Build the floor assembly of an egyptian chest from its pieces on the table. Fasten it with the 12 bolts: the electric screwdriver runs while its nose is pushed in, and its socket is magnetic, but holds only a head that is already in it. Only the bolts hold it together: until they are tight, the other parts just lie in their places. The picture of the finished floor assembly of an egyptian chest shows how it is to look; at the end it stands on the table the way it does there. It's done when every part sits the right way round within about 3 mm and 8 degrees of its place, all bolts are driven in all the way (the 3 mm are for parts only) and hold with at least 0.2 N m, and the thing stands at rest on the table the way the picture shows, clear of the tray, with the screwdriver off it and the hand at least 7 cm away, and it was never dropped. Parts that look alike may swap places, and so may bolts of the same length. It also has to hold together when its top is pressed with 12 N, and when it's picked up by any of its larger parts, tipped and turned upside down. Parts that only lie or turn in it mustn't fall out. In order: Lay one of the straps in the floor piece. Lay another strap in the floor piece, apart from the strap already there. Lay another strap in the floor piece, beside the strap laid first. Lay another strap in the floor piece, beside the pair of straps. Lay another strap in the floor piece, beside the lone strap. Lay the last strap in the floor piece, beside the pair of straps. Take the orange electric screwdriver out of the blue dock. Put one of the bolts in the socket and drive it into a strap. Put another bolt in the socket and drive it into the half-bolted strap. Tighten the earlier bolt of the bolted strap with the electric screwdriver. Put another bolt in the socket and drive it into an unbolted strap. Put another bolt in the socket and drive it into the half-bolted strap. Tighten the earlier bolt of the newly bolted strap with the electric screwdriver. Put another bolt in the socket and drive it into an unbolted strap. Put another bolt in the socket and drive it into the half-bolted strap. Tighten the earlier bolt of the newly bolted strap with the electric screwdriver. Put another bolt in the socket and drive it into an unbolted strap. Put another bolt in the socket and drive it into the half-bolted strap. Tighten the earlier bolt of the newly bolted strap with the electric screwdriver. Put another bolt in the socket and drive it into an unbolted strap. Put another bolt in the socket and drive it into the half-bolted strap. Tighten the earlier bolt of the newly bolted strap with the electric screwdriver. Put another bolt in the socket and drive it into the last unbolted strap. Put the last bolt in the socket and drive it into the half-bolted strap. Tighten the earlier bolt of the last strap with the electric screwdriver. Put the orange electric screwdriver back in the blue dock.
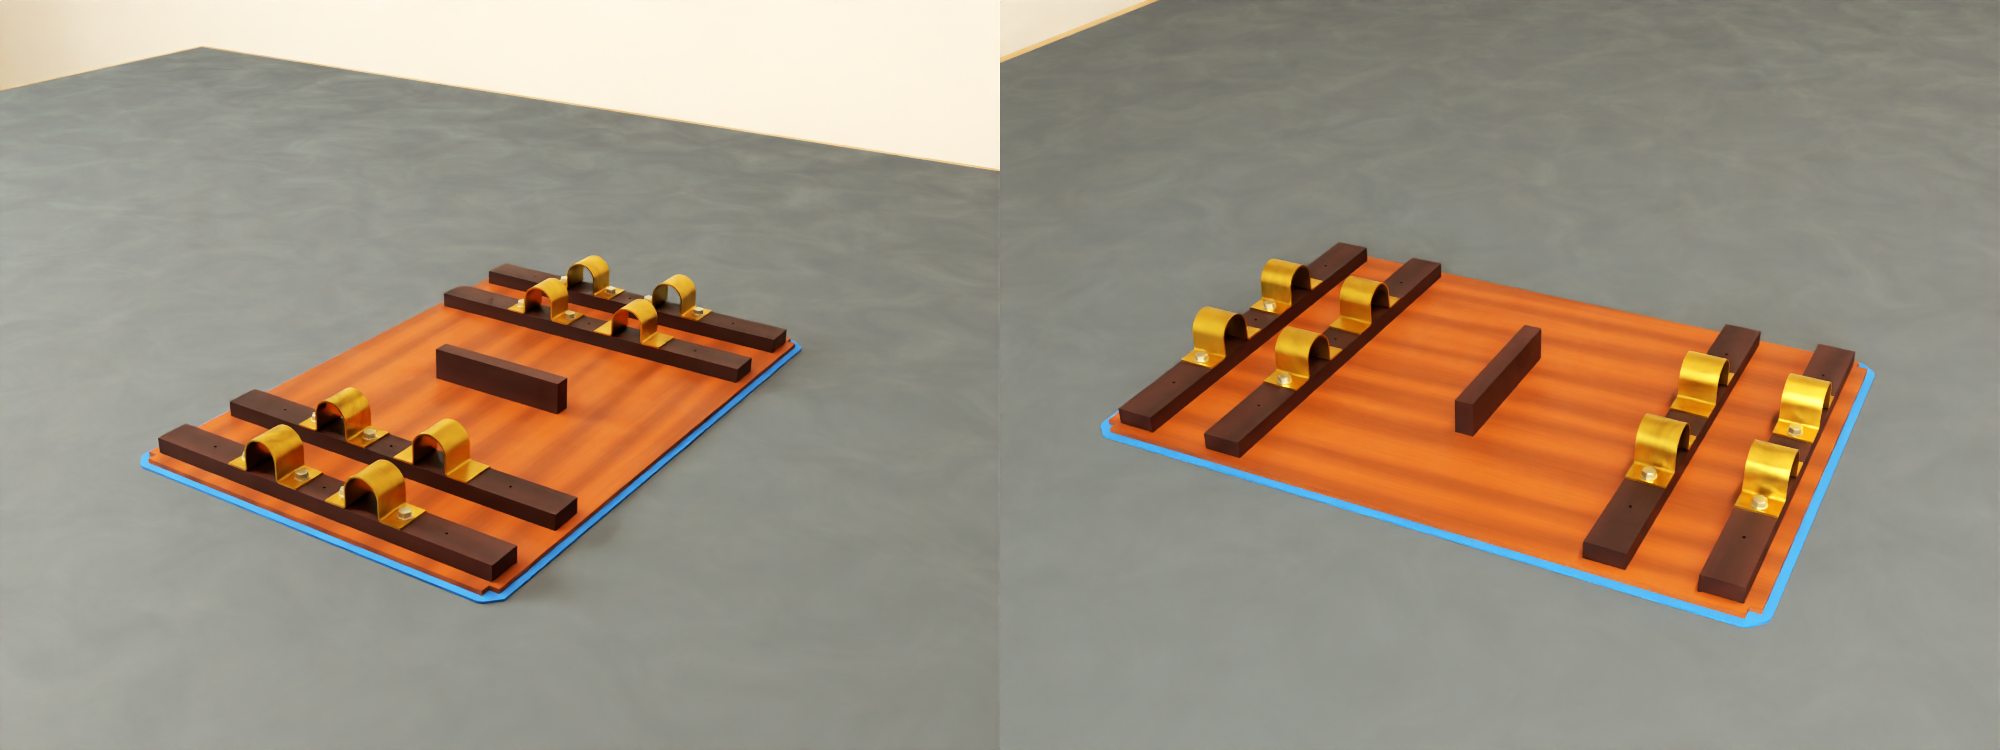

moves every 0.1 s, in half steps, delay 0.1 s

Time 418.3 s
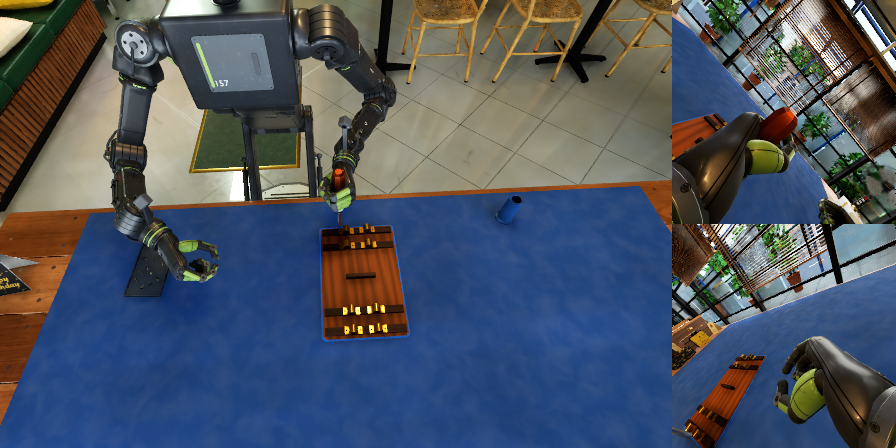C557 R428675335590542509510501400002t517534607i518559608m507543575r490540566l479539560e347673421 L486655362425497434435509575000t535437603i520463569m506464569r491468565l478470562e533672481

L500504500
L499508499
L499510499
L499510499
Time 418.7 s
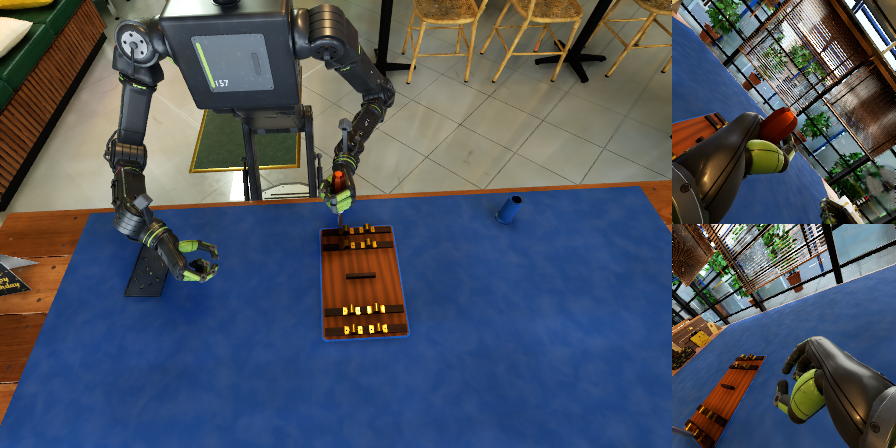C557 R428675335590542509510501400002t517534607i518559608m507543575r490540566l479539560e347673421 L485657362424497434435509575000t535437603i520463569m506464569r491468565l478470562e531673481

L500510497r499489486l500489483
L500508497
L500506497
L499506499
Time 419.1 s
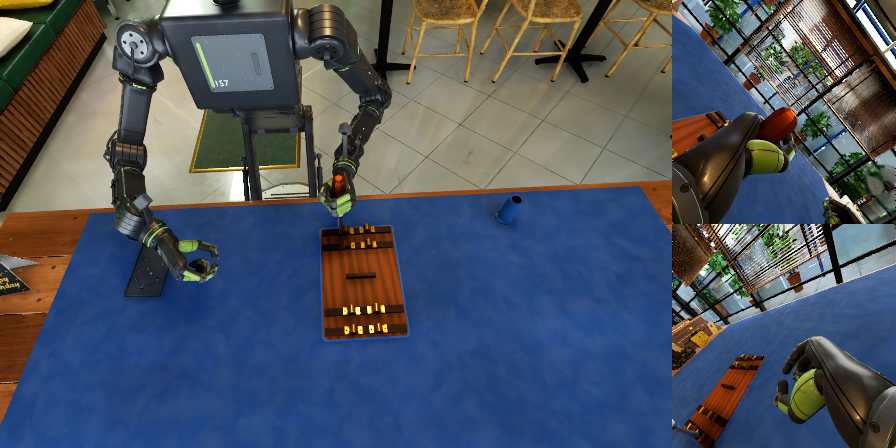C557 R428675335590542509510501400002t517534607i518559608m507543575r490540566l479539560e347673421 L486660361425497434434509575000t535437603i520463569m506464569r491468564l479470562e529674481

L500506500
Lr498489487
hold
L500498503m499490488
hold
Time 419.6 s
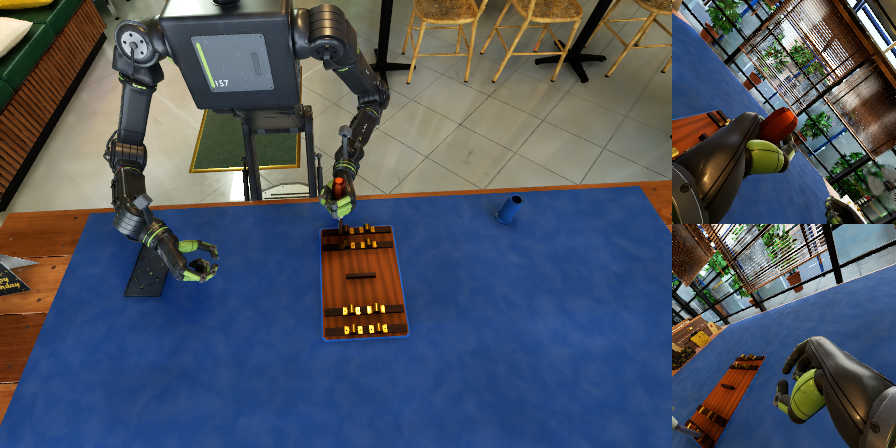C557 R428675335590542509510501400002t517534607i518559608m507543575r490540566l479539560e347673421 L486661361425497434435509575000t535437603i520463569m506464569r491468564l479470562e528675482

L498500504r499489487
L497500503
hold
L497498500
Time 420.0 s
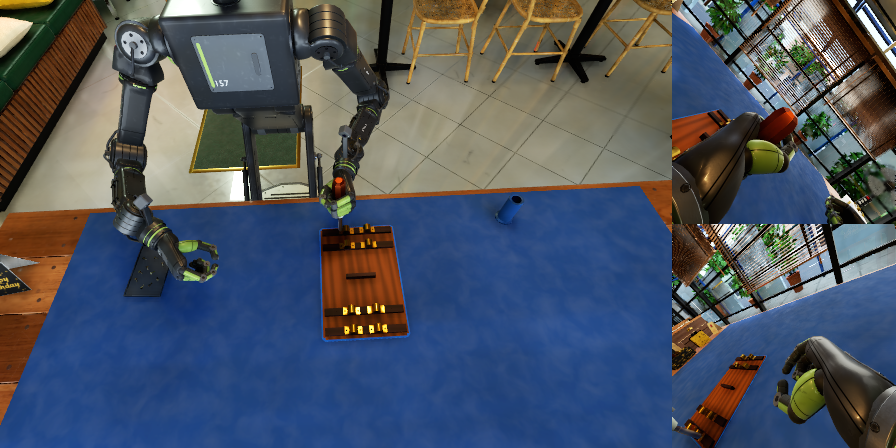C557 R428675335590542509510501400002t517534607i518559608m507543575r490540566l479539560e347673421 L486661361425497434434509575000t535437603i520463569m505464569r491468564l479470562e527675482

L499500499m500490488l499490484
hold
L500498500
hold
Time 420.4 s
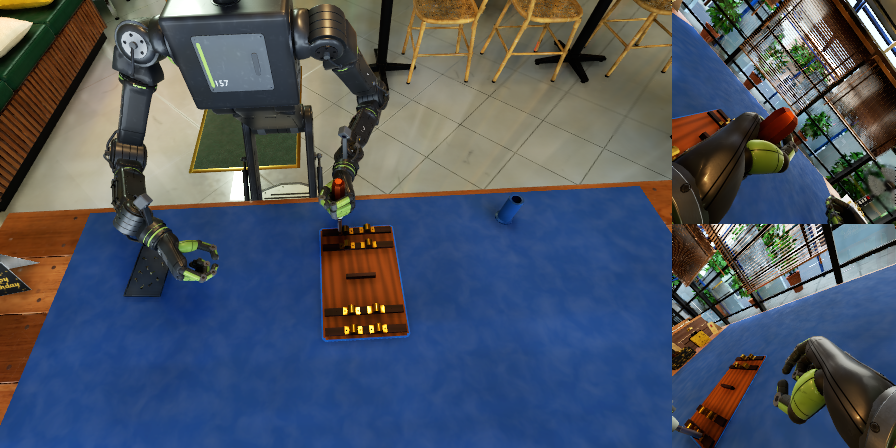C557 R428675335590542509510501400002t517534607i518559608m507543575r490540566l479539560e347673421 L485661361425497434435509575000t535437603i520463569m505464569r491468564l478470562e527675482

hold
L500498503
hold
L501498501
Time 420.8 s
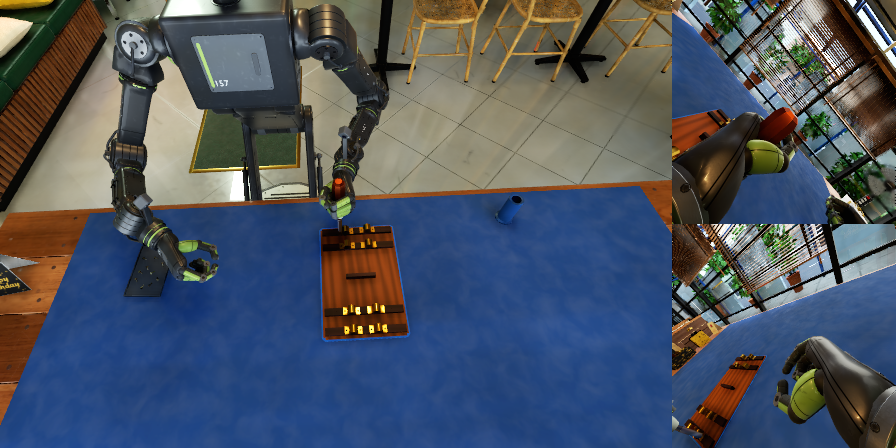C557 R428675335590542509510501400002t517534607i518559608m507543575r490540566l479539560e347673421 L485661361425497434435509575000t535437603i520463569m505464569r491468564l478470562e527675482

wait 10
Lm500490489
hold
hold
hold
hold
hold
hold
L499498501l500489483
Lr499488488
hold
L501500501
hold
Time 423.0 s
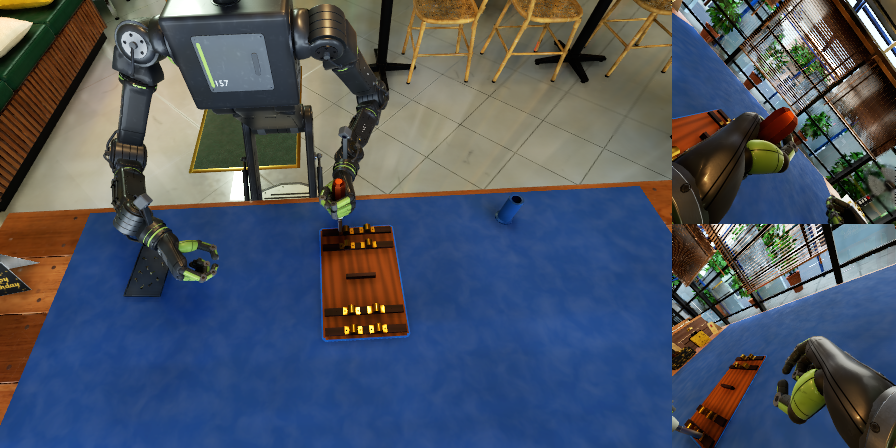C557 R428675335590542509510501400002t517534607i518559608m507543575r490540566l479539560e347673421 L486662361425497434435509575000t535437603i520463569m505464569r491468565l479470562e526675482

L501498504
L498498504
Lr499489487
L497498503
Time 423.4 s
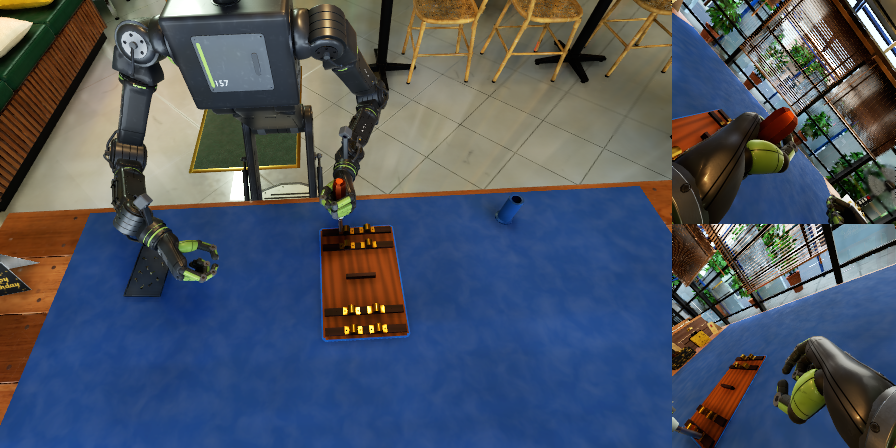C557 R428675335590542509510501400002t517534607i518559608m507543575r490540566l479539560e347673421 L486662361425497434435509575000t535437603i520463569m506464569r491468565l479470562e526675483

hold
L497498500
L499498499
hold
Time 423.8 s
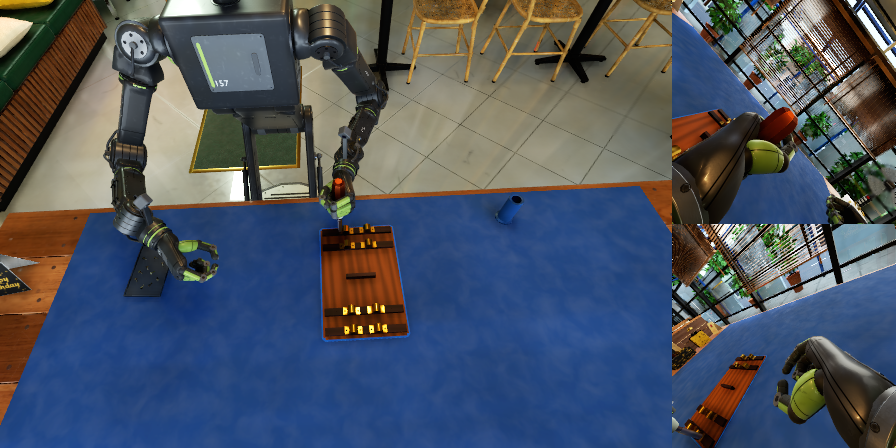C557 R428675335590542509510501400002t517534607i518559608m507543575r490540566l479539560e347673421 L485662361425497434435509575000t535437603i520463569m506464569r491468565l479470562e526675482

hold
L501498501
Ll499490484
Lm500490488
L500498503
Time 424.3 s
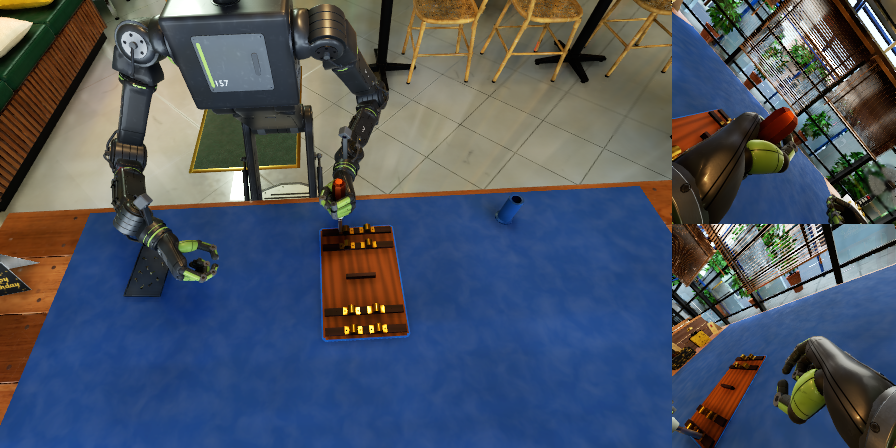C557 R428675335590542509510501400002t517534607i518559608m507543575r490540566l479539560e347673421 L486662361425497434435509575000t535437603i520463569m506464569r491468565l478470562e526675482

hold
L499498501
hold
hold
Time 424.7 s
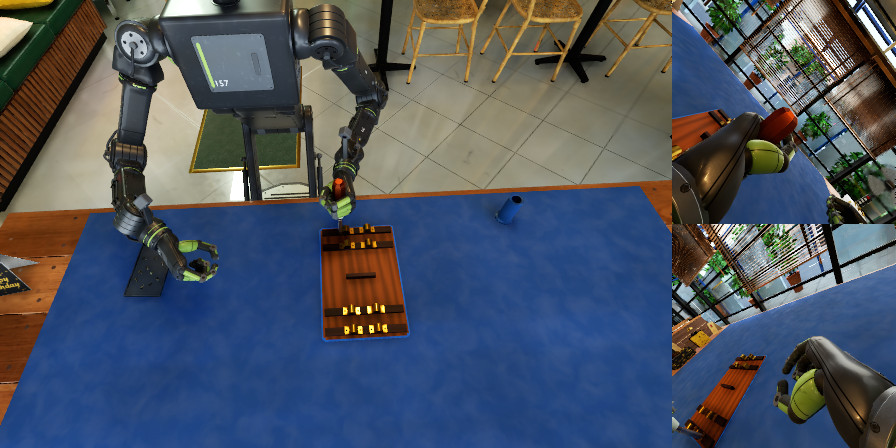C557 R428675335590542509510501400002t517534607i518559608m507543575r490540566l479539560e347673421 L486662361425497434434509575000t535437603i520463569m506464569r491468565l478470562e526675483

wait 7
Li502490490
hold
hold
hold
Li501490489
L499498501
L499500501l500489484
L499502501
L500506500
L499508499r498489486
L499508499
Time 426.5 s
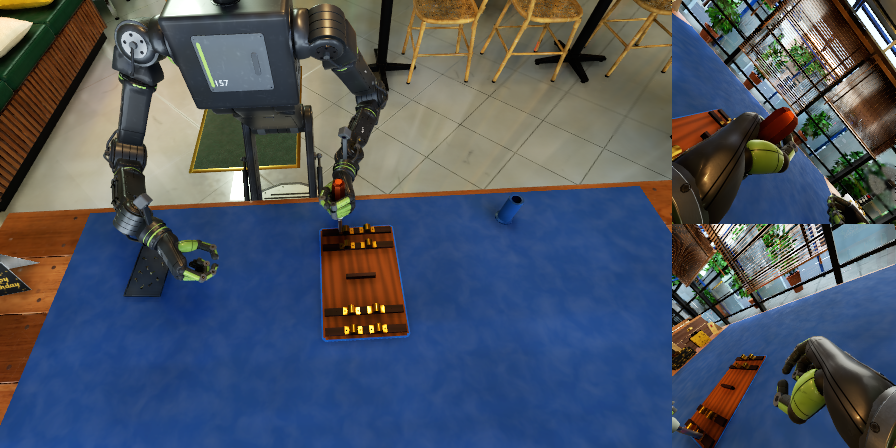C557 R428675335590542509510500400002t517534607i518559608m507543575r490540566l479539560e347673421 L485663361424498435435510575000t535437603i520463569m506464569r491468565l479470563e526675482

L500508500i501490489
L500508500
hold
L501506499m499490488
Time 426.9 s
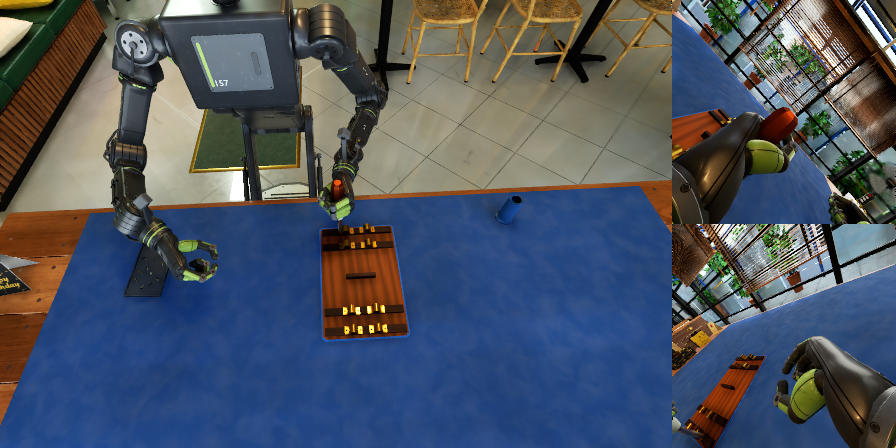C557 R428675335590542509510500400002t517534607i518559608m507543575r490540566l479539560e347673421 L485663361424499435435510575000t535437603i520463569m506464569r491468564l479470562e526676482

Lr499489487
hold
hold
hold
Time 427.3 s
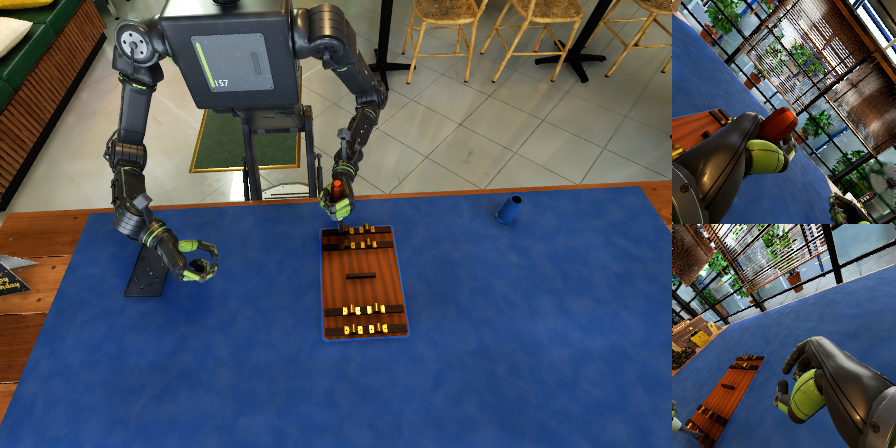C557 R428675335590542509510500400002t517534607i518559608m507543575r490540566l479539560e347673421 L485663361424499435435510575000t535437603i520463569m505464569r491468565l479470563e526675482

hold
hold
L503502500
L503498500l499490484
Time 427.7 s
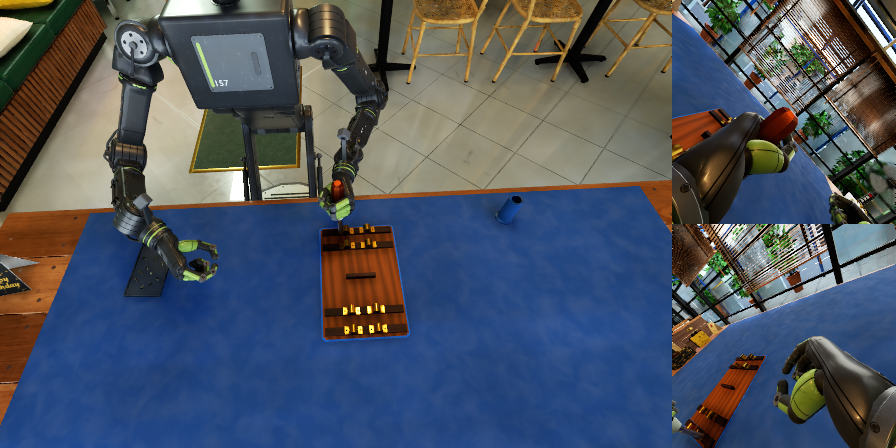C557 R428675335590542509510500400002t517534607i518559608m507543575r490540566l479539560e347673421 L485663361424499435435510575000t535437603i520463569m505464569r491468565l479470563e526675482

L504496502
Lt499498499
L501500501
hold
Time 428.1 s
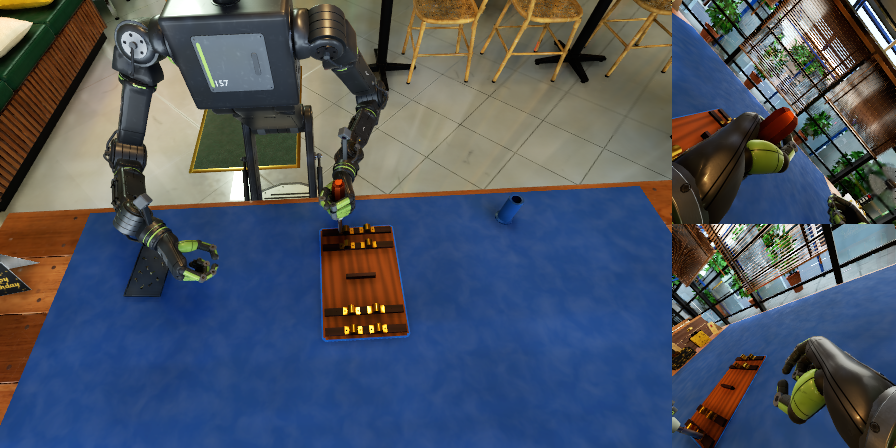C557 R428675335590542509510501400002t517534607i518559608m507543575r490540566l479539560e347673421 L485663361424498434435510575000t535437603i520463569m505464569r491468565l478470562e526675482

hold
hold
Lm500490488
Li501490488
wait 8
Lm500490489
hold
hold
Rt500497500i499504500
R490500504500498506500t499489501i498512500 L503500500499498501500
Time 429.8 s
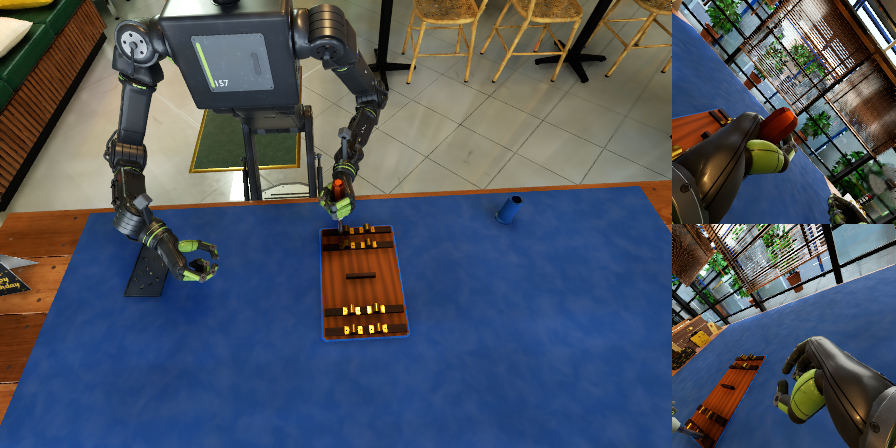C557 R428675335590542509510501400002t517534607i518559608m507543575r490540566l479539560e347673421 L485663361424498435435510575000t535437603i520463569m506464569r491468564l478470562e526675482

R476504506500496511500t500494500i500504500 L503500500499496501500i501490489
R454510510500492520500t500489500i499511499 L501500499500492500500
R435516515501488530500t499492502i499505501 L503496497500492500500
R422520519499488537500t498488503i497514504 L504490499500494500500
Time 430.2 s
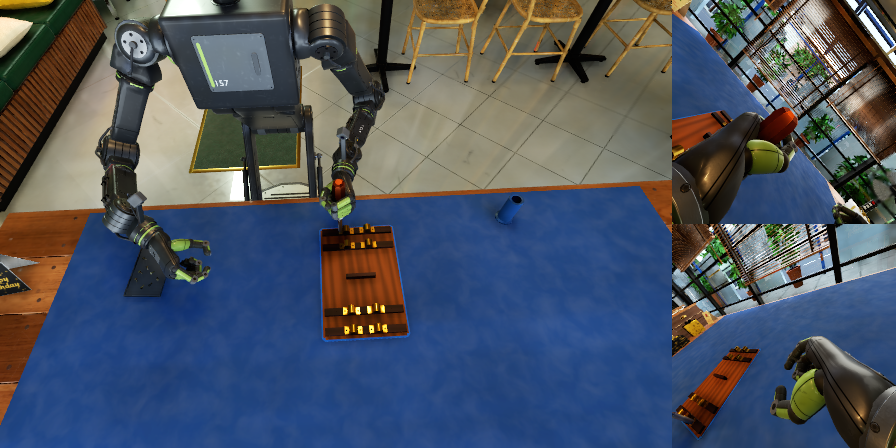C557 R418678338582555514515502401021t517521607i517572608m507543575r490540566l479539560e340669421 L486663361427498431431510572000t535437603i520463569m506464569r491468564l478470562e523677483

R416522522498486541500t498487511i498518516 L503482500500496500500e507498496
R415524523499486542500t499483515i499516515 L501472501e521494491
R416522522498486541500t502487512 L499472501e533490488
R417522521496484542500i500504503 L499478501e527492491
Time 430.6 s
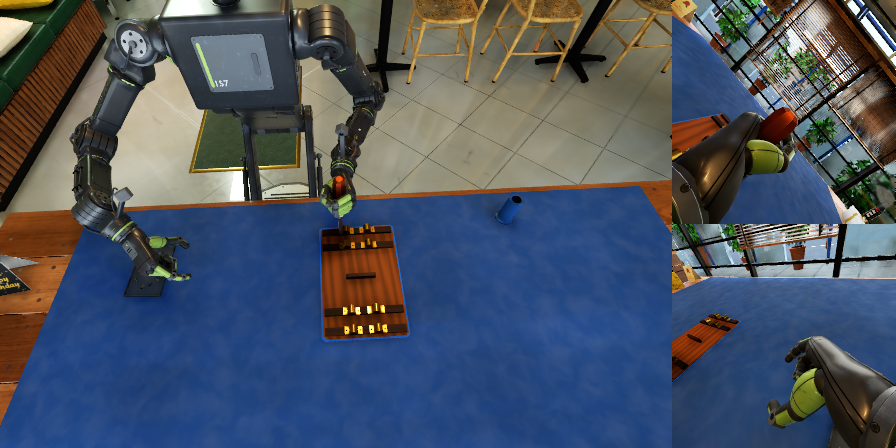C557 R402684342564575520522506403047t515505621i515591624m507543575r490540566l479539560e331662422 L486659360429497430430509571000t535437603i520463569m506464569r491468564l478470562e524677482

R416524519496484542500t501499501i500502501 L501484501e519494493
R417526521495486541500t498499500 Le513494496
R420526521495486538500t499499500 L500494500e510496496
R434526518495488532500t499499500 Le506498497
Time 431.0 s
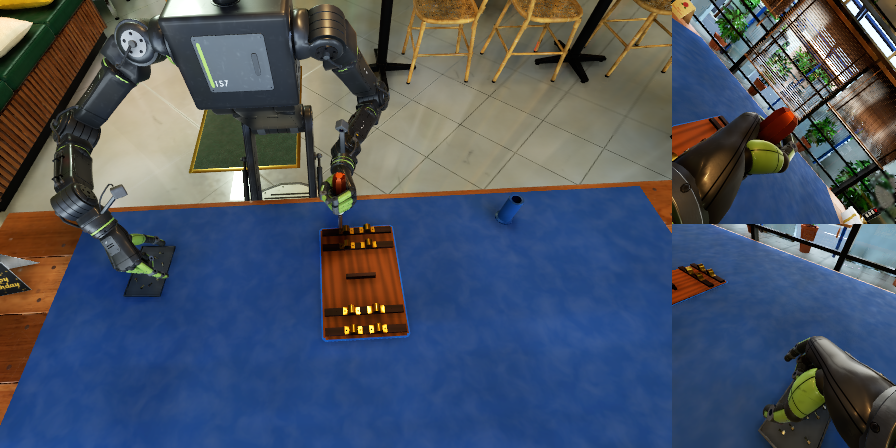C557 R382690346535591522530511405052t516501624i515593626m507543575r490540566l479539560e322654425 L486657360429497430430510571000t535437603i520463569m506464569r491468564l478470562e527675481

R452526516497492525500 Lr499489488l500489483e507498499
R473520509498496516500 Le507498499
R489514503 L501498501e506498500
R497508500 Le506496500
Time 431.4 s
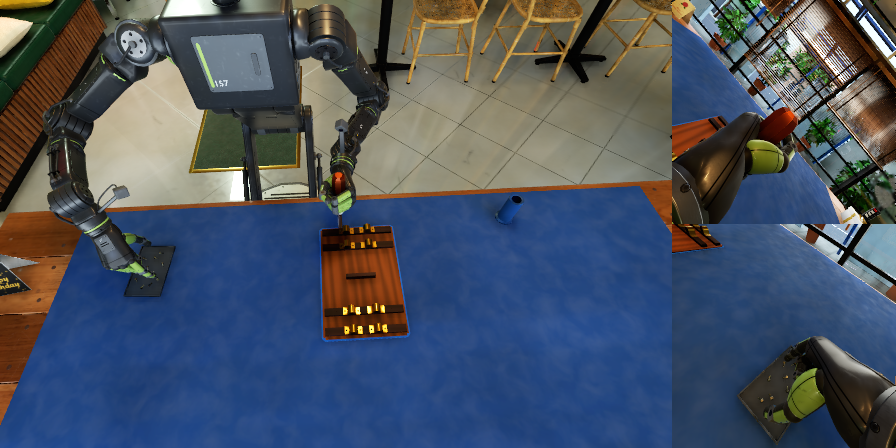C557 R372696349520596521533514407052t515500624i515593626m507543575r490540566l479539560e319650428 L486656360429497430430510571000t535437603i520463569m506464569r491468565l479470562e527675481

R500502500500498500500 Le506496500
R501500501 Le507498499
Le507498499
Le507498499
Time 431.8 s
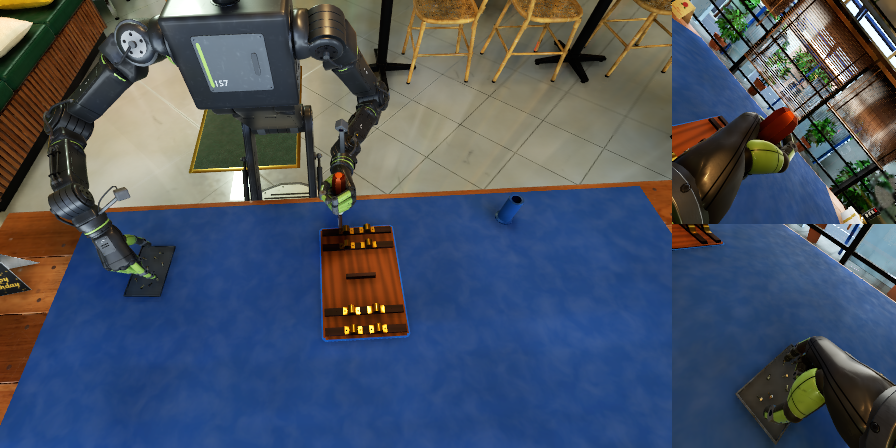C557 R372696349519596522534514407052t515500624i515593626m507543575r490540566l479539560e319650428 L486657360429497430430509571000t535437603i520463569m506464569r491468565l479470562e527675481

Le506498500
R500498500 Le506498500
Le507498499
Lr498489487e507498499
Ll499490484e507498499
Le506496500
Le506496500
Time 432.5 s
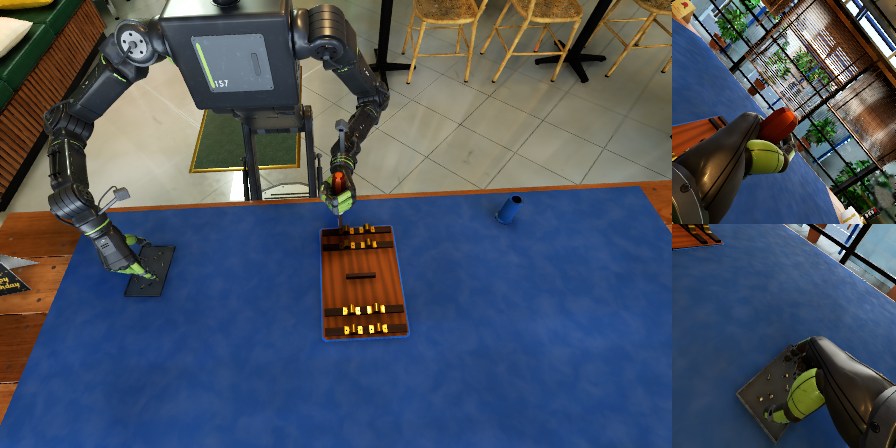C557 R372696349519596521534514407052t515500624i515593626m507543575r490540566l479539560e319650428 L486656360429497430430509571000t535437603i520463569m506464569r491468565l478470562e527675481

Le506498500
Le507498499
Lr499489487e507498499
Le507498499
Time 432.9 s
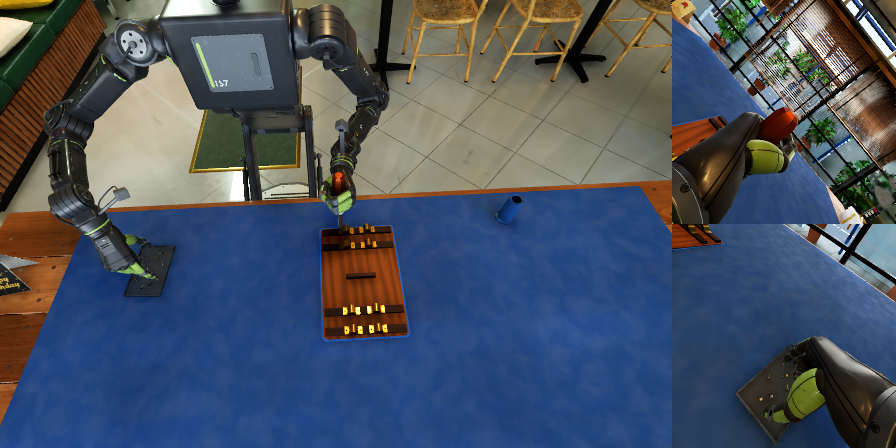C557 R372696349519596521534514407052t515500624i515593626m507543575r490540566l479539560e319650428 L486656360429497430430510571000t535437603i520463569m506464569r490468565l478470562e527675481

Le507498499
Le507498499
Lm499490488e506498500
Le506496500
Li502490489e506496500
Le507498499
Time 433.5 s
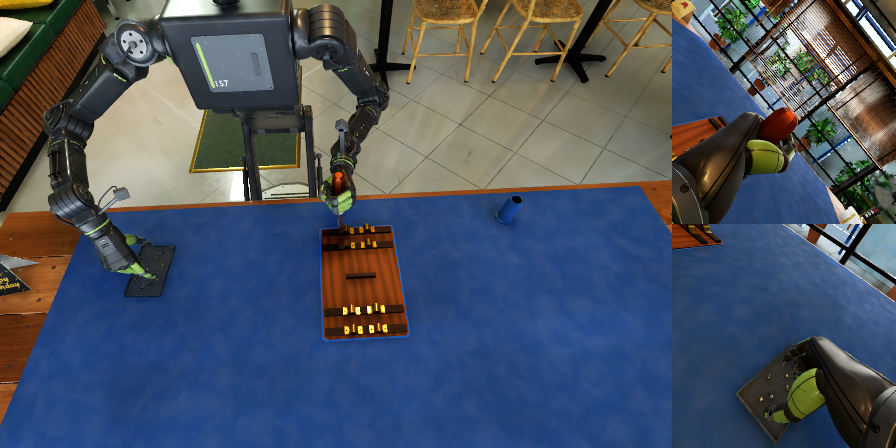C557 R372696349519596521534514407052t515500624i515593626m507543575r490540566l479539560e319650428 L486656360429497430430510571000t535437603i520463569m505464569r491468565l478470562e527675481

Lm500490488e507498499
Le507498499
Le506498500
Le506498500
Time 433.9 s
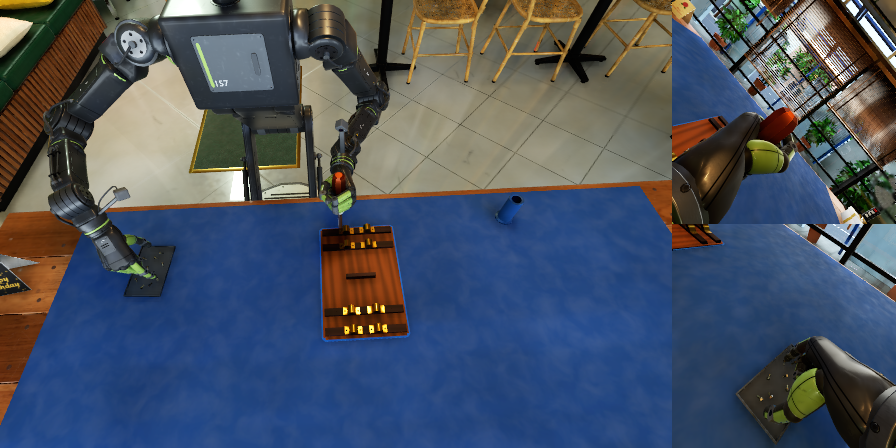C557 R372696349519596521534514407052t515500624i515593626m507543575r490540566l479539560e319650428 L486657360429497430430510571000t535437603i520463569m505464569r491468565l478470562e527675481

Le507498499
Li501490489r499489487e507498499
Le507496499
Le506496500
Le506498500
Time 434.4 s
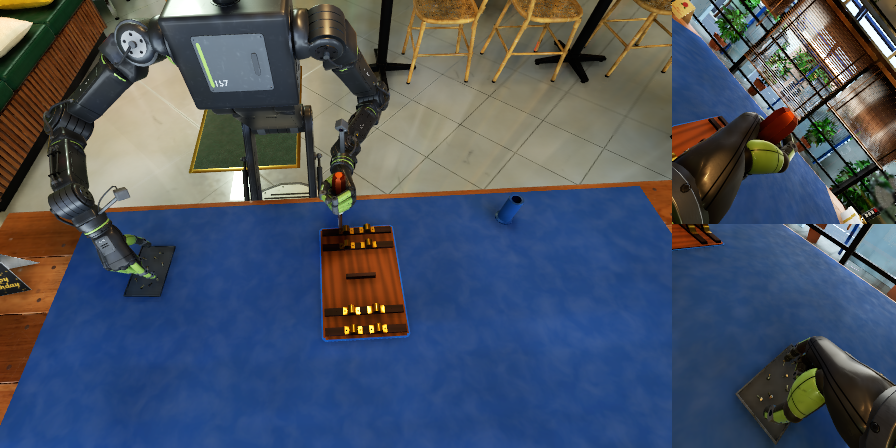C557 R372696349519596521534514407052t515500624i515593626m507543575r490540566l479539560e319650428 L486656360429497430430510571000t535437603i520463569m505464569r491468565l478470562e527675481

Le507498499
Le507498499
Le507498499
Ll500489483e506498500
Le506498500
Le506498500
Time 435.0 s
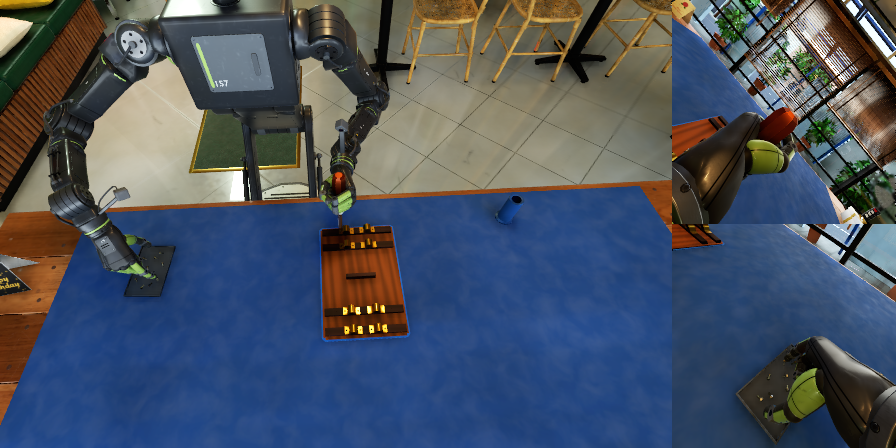C557 R372696349519596521534514407052t515500624i515593626m507543575r490540566l479539560e319650428 L486656360429497430430510571000t535437603i520463569m505464569r491468565l478470562e527675481

Le507498499
Le507496499
Le507496499
Le506498500
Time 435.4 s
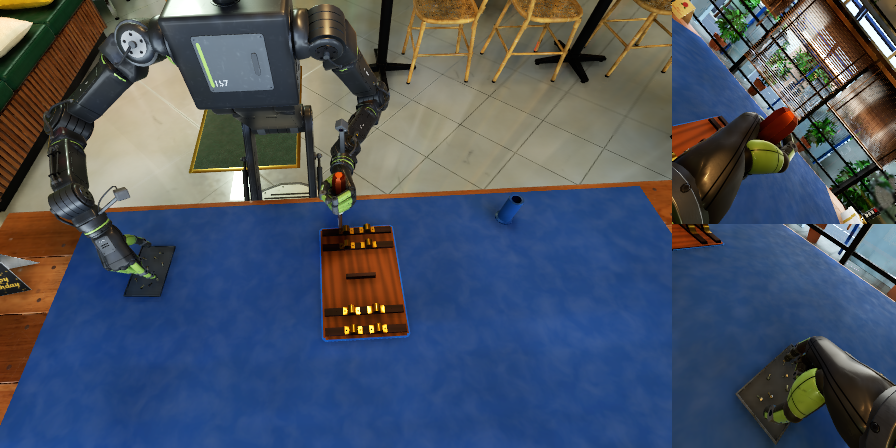C557 R372696349519596521534514407052t515500624i515593626m507543575r490540566l479539560e319650428 L486656360429497430430510571000t535437603i520463569m505464569r491468565l479470562e527675481

Le506498500
Le507498499
Lm500490489e507498499
Le507498499
Le507496499
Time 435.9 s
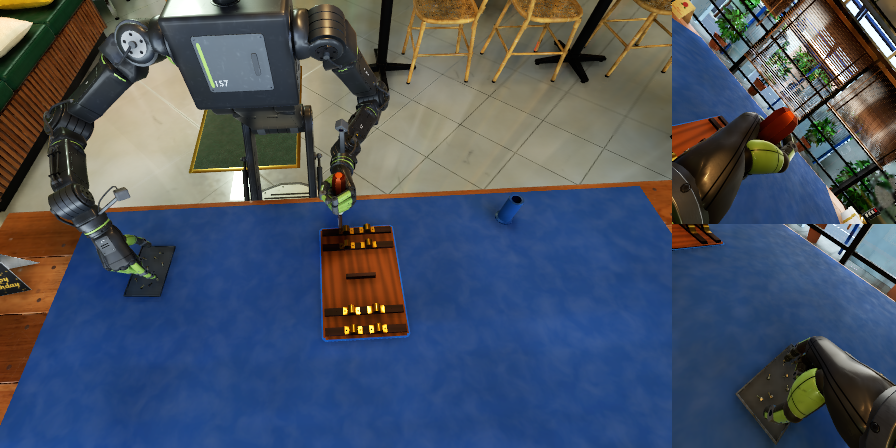C557 R372696349519596522534514407052t515500624i515593626m507543575r490540566l479539560e319650428 L486657360429497430430509571000t535437603i520463569m505464569r491468565l479470562e527675481

Le507498499
Le504498499
Le504498499
Le507496499
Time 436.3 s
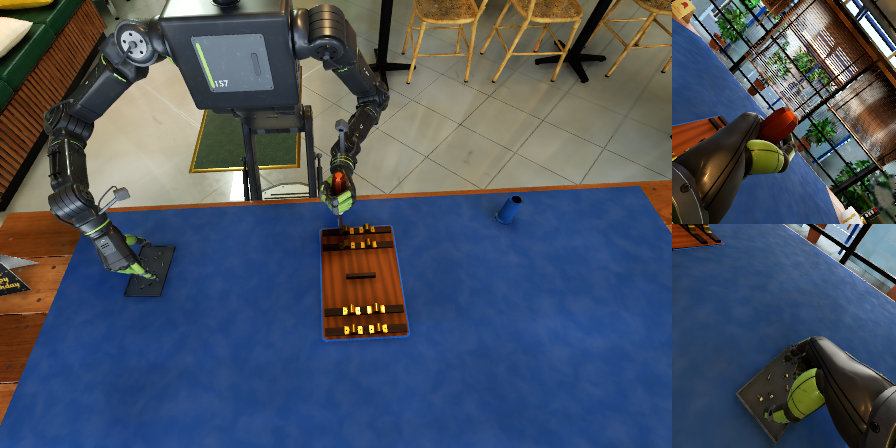C557 R372696349519596521534514407052t515500624i515593626m507543575r490540566l479539560e319650428 L486656360429497430430510571000t535437603i520463569m505464569r491468565l479470562e527675481

Ll499490484e507498499
Le507498499
Le506498500
Le507496499
Le507498499
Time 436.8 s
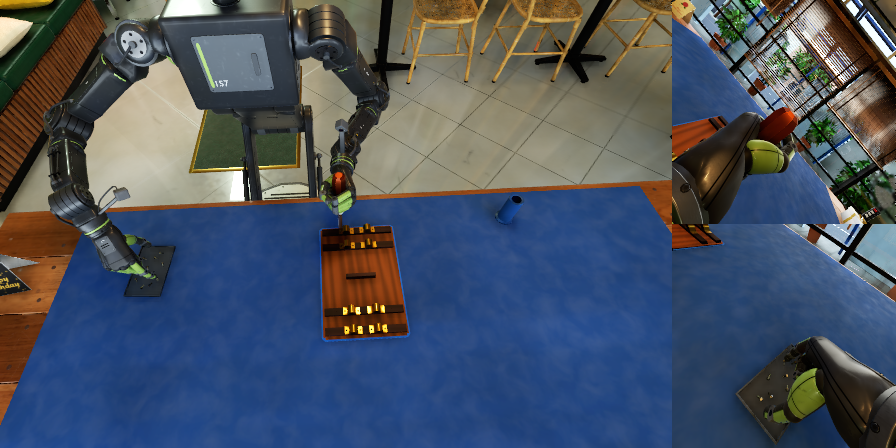C557 R372696349519596521534514407052t515500624i515593626m507543575r490540566l479539560e319650428 L486656360429497430430510571000t535437603i520463569m505464569r491468565l478470562e527675481

Le506498500
Le506498500
Le507496499
Lm500490488e507498499
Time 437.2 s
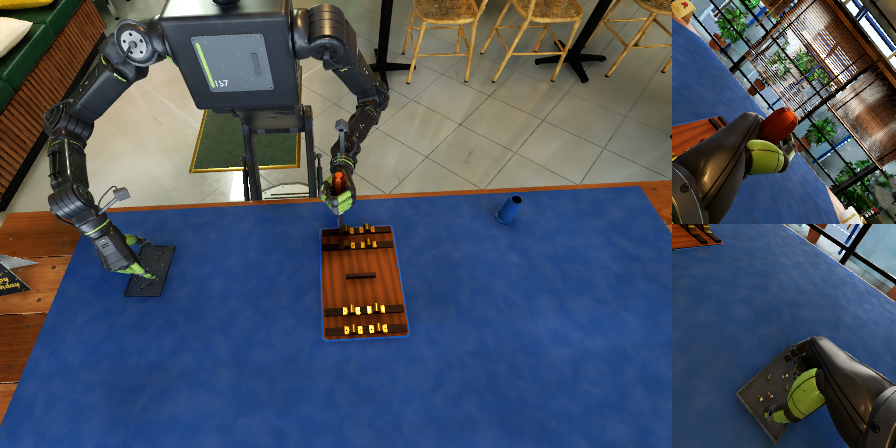C557 R372696349519596521534514407052t515500624i515593626m507543575r490540566l479539560e319650428 L486656360429497430430510571000t535437603i520463569m505464569r491468565l478470562e527675481

Le507498499
Le506498500
Le506496500
Le506498500
Le507498499
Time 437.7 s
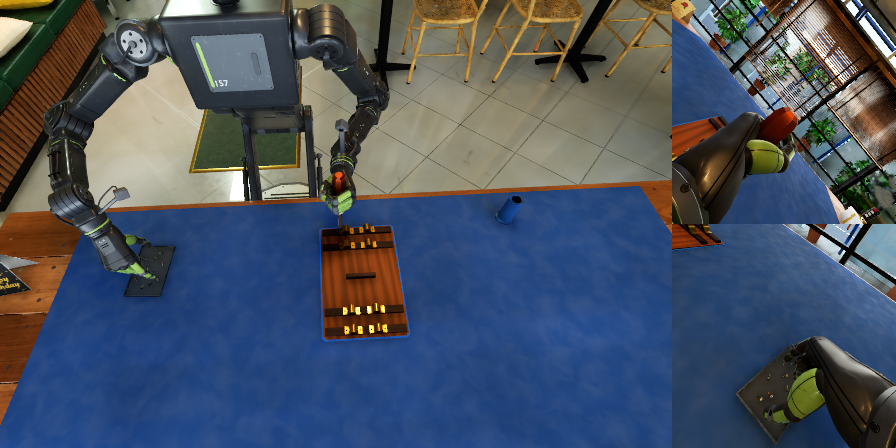C557 R372696349519596521534514407052t515500624i515593626m507543575r490540566l479539560e319650428 L486657360429497430430509571000t535437603i520463569m506464569r491468565l478470562e527675481

Ll500489484e507498499
Le507498499
Le507498499
Le507498499
Le506496500
Li501490488e506496500
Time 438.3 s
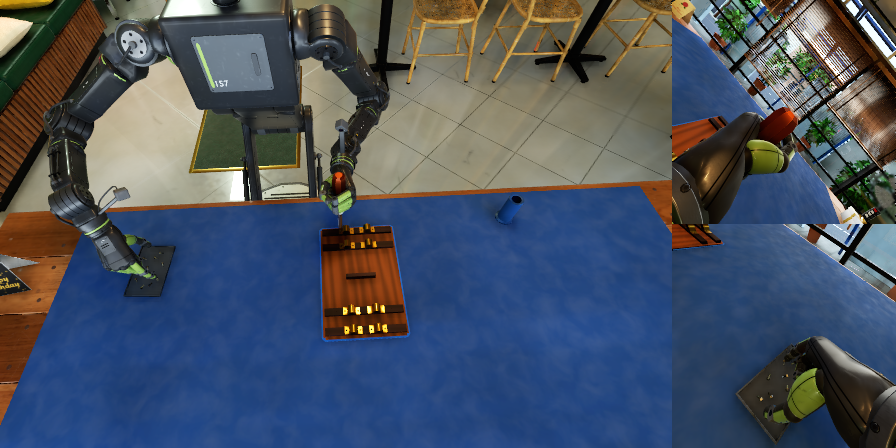C557 R372696349519596521534514407052t515500624i515593626m507543575r490540566l479539560e319650428 L486656360429497430430510571000t535437603i520463569m506464569r491468565l479470562e527675481

Le506498500
Le507498499
Le507498499
Le507498499
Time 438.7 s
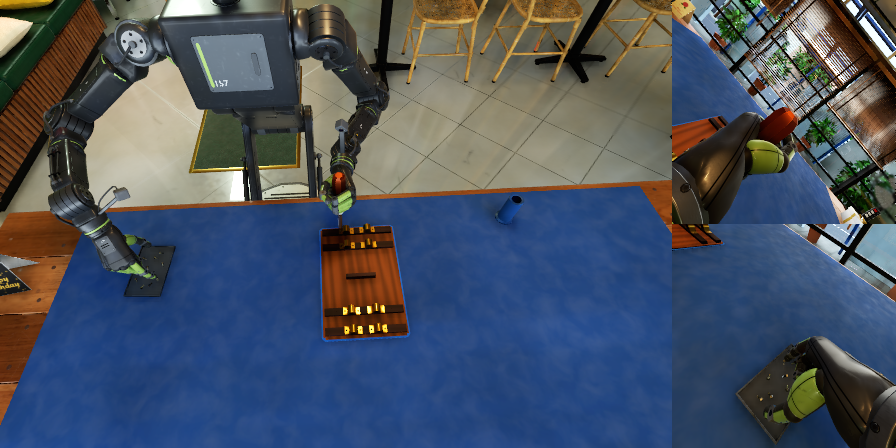C557 R372696349519596521534514407052t515500624i515593626m507543575r490540566l479539560e319650428 L486657360429497430430510571000t535437603i520463569m506464569r491468565l479470562e527675481

Le506498500
Le507498499
Le507498499
Li501490489e507496499
Le506496500
R497502500 Le504498499
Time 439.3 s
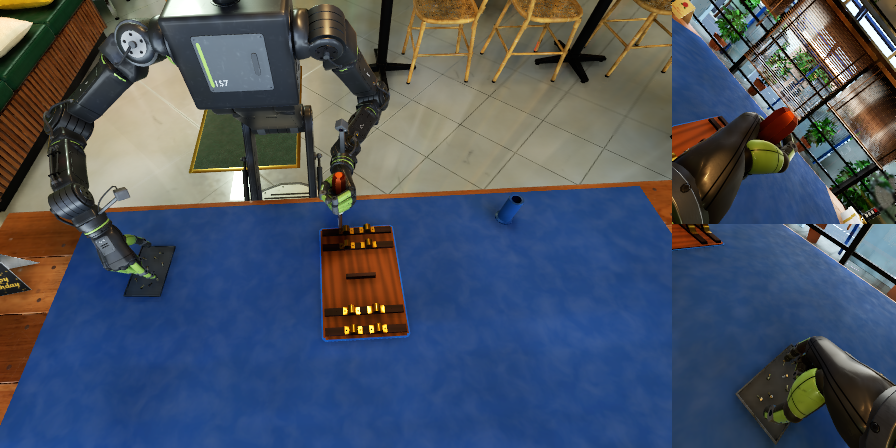C557 R372696349519596521534514407052t515500624i515593626m507543575r490540566l479539560e319650428 L486656360429497430430510571000t535437603i520463569m506464569r491468565l479470562e527675481

R493508498499500501500 Le506498500
R490512496 Ll499490484e507498499
R489516494500502503500 Le507498499
R494514497 Le507498499
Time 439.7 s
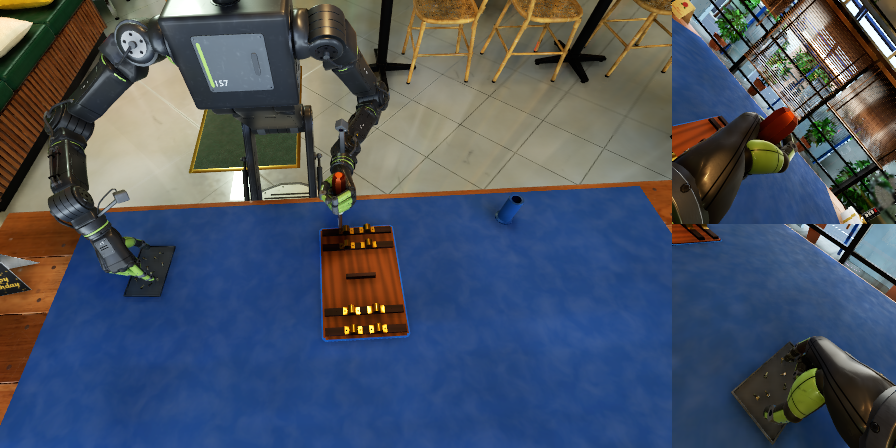C557 R370699348518596521534514407052t515500624i515593626m507543575r490540566l479539560e319650428 L486657360429497430430509571000t535437603i520463569m506464569r491468565l478470562e527675481

R501508499500500500500 Le507496499
R507504502 Le507496499
R513500502 Le506498500
R514498503 Le504498499
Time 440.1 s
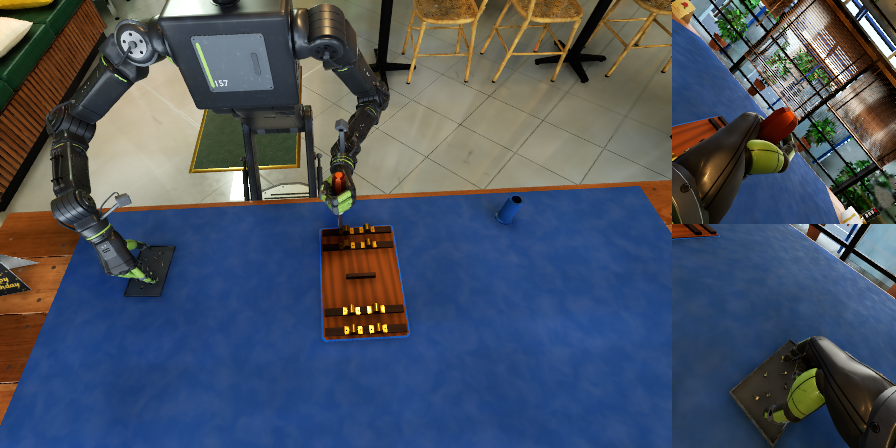C557 R371700348519596521534514407052t515500624i515593626m507543575r490540566l479539560e320651428 L486656360429497430430510571000t535437603i520463569m506464569r491468565l478470562e527675481

R514496506 Le507498499
R511498509 Le507498499
R510498510 Le507498499
R505498509 Le506498500
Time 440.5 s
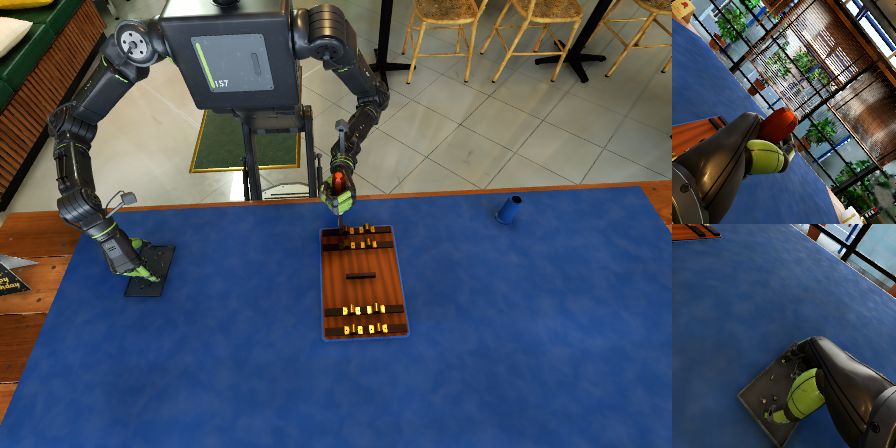C557 R374700349519596521534514407052t515500624i515593626m507543575r490540566l479539560e320652428 L486657360429497430430509571000t535437603i520463569m506464569r491468565l478470562e527675481

R504498507t500503500i500498500 Le506498500
R503494506t500508496i500491490 Lm499490489e507498499
R501488504t501512488i501489486 Le507496499
R500484500t500512484i501489484 Le507496499
